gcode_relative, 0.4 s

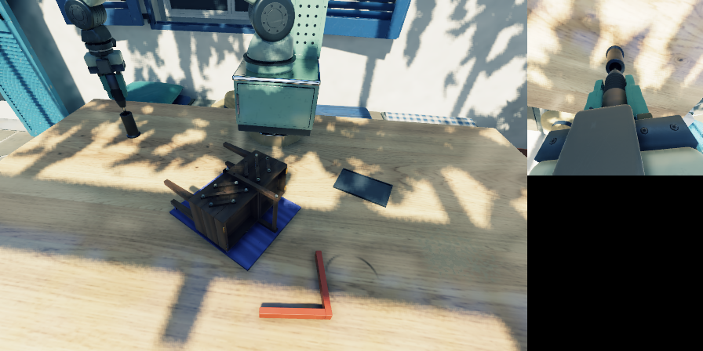R 98 -515 161, 0 0 -100, 44 -90 0, 32. Camera 816 61 502, -74 -9 -66, -14 99 1

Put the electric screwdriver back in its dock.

G91 G1 X0.4 Y0.1 Z-17.2 A0.0 B0.0 C0.0 S0.0
